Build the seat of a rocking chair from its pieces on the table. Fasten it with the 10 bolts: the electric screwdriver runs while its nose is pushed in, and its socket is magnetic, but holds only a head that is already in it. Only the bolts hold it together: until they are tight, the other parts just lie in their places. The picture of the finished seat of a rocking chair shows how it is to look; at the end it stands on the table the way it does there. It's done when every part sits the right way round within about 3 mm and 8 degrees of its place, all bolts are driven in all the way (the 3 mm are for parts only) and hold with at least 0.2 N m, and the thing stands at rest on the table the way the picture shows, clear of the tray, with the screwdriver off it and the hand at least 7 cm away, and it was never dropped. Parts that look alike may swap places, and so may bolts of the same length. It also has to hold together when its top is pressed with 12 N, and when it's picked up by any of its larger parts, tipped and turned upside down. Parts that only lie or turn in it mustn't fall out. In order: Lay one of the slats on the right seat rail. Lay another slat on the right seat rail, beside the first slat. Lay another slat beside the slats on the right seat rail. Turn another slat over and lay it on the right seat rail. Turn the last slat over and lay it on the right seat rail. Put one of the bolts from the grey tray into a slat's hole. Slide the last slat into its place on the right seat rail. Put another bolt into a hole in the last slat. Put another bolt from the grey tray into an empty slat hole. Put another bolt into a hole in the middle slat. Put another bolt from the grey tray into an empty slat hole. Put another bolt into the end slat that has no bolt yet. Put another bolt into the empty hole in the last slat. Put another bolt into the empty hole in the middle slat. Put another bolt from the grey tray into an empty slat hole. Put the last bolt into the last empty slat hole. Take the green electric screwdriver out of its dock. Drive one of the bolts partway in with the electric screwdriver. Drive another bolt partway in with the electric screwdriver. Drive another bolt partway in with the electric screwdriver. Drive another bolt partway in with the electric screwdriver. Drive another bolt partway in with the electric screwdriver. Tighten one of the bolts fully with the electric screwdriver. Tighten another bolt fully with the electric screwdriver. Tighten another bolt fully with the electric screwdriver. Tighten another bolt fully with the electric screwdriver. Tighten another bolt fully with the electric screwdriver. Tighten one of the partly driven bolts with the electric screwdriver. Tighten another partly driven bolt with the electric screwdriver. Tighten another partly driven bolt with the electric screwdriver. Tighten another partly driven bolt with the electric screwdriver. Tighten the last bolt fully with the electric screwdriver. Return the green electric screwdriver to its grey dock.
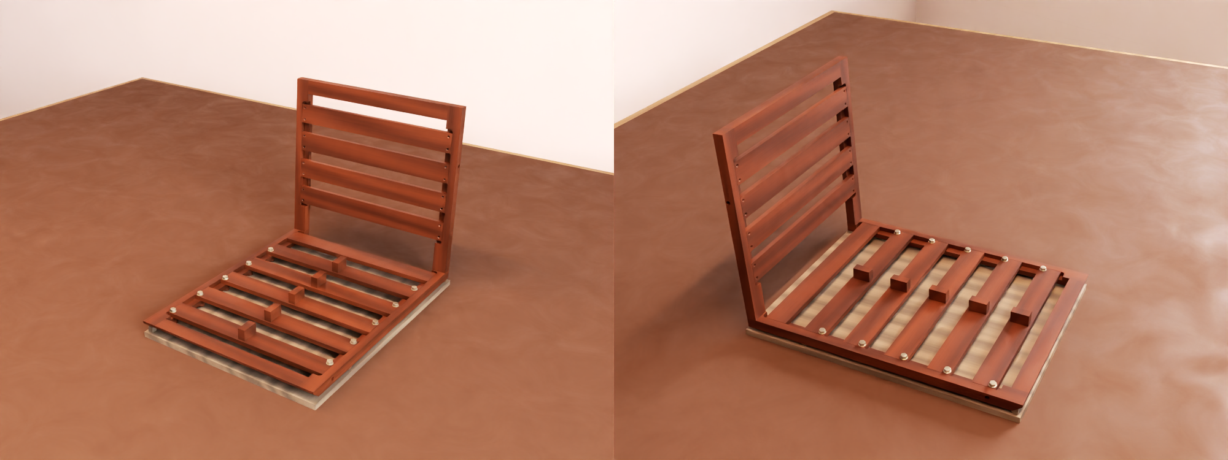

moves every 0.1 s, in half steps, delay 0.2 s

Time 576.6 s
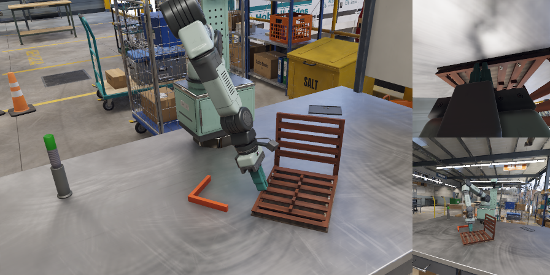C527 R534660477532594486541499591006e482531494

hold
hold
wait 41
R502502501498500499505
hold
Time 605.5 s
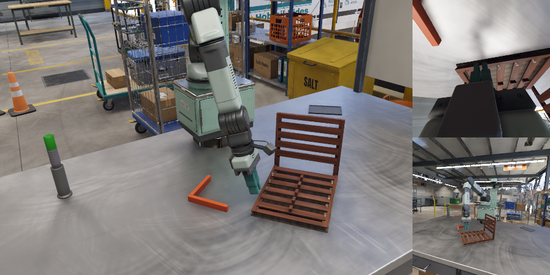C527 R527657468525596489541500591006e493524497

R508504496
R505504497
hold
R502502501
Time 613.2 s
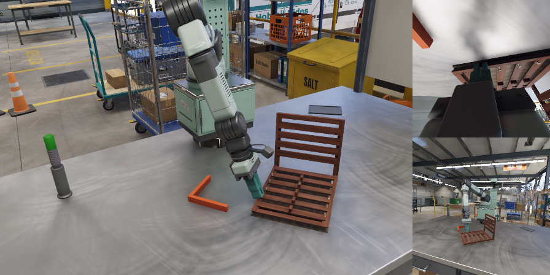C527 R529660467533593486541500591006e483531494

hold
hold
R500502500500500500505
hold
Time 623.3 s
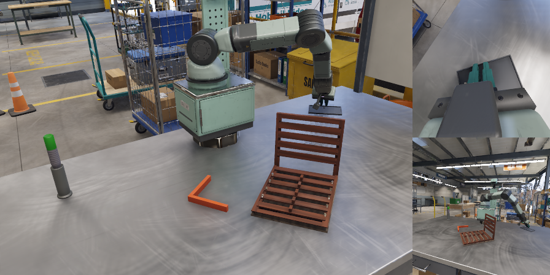C527 R631659644529570565591500459011e584556562

R501508498
R501506498503500499500
R500504500
R500506500
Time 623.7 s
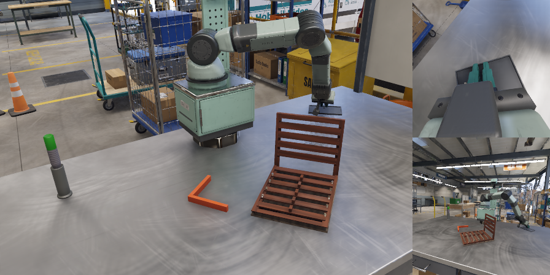C527 R631660644532562571591500459011e584558562

hold
R500504500
hold
R500504500
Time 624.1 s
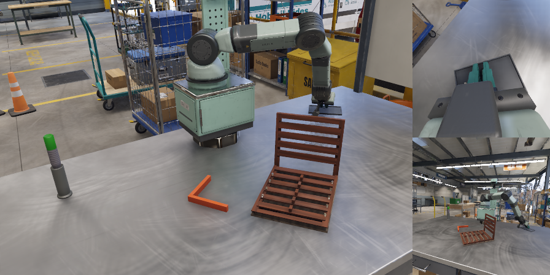C527 R631661643532562572591500459011e584559562

hold
R498502499
R500500500
hold
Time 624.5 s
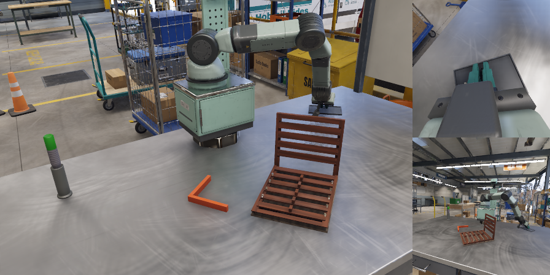C527 R632662643532562572591500459011e584560562

hold
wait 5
R498502499
R498502499500500500496
hold
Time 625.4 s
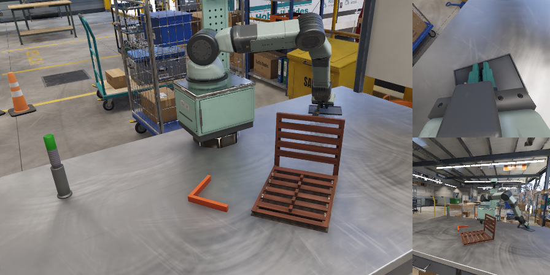C527 R632662643532562572591500459011e584560562

R498502499500500500496
R498502499500500500497
R500502500
hold
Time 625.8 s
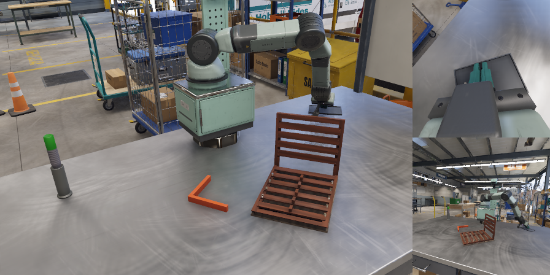C527 R631662643533561572591500459007e584560562

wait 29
R500492500
R501478498500502500500
R509460484499508504500
R519450466497516510500
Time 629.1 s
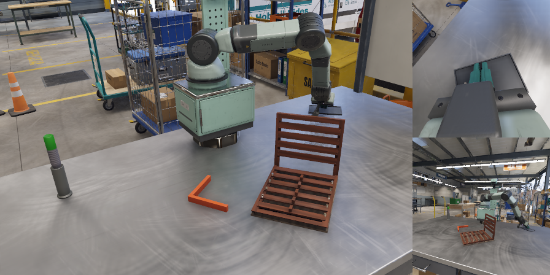C527 R631661643532562572591500459006e584559562

R528448446498524514500
R534448429499530516500
R537448417500536519500
R537448411500540519500
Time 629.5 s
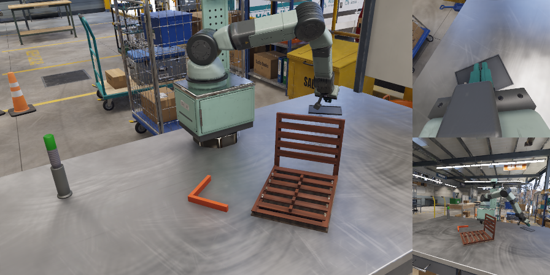C527 R635651636537565567586505448006e581549558

R534452408500542519500
R530456407500542519500
R525458403500542519500
R524460401503544518500
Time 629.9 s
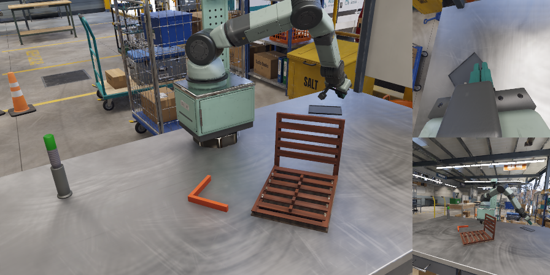C527 R643640617545571555565516426006e576538549

R520464399503544518500
R517464396503544516500
R514464393505546516500
R511468396505544516500
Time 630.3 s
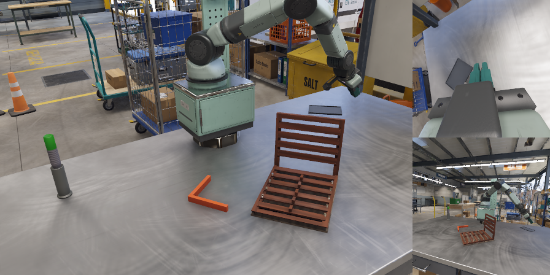C527 R648632596550577540535524409006e569529543

R507468393506546514500
R502472396506546513500
R497472394506548513500
R489472391506550513500e470472488
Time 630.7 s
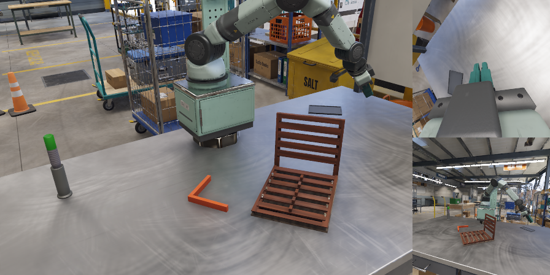C527 R650624573552582525499530405006e562522538

R480476395506548513500
R473478395509548511500
R471480396510550509500
R471482396510550509500
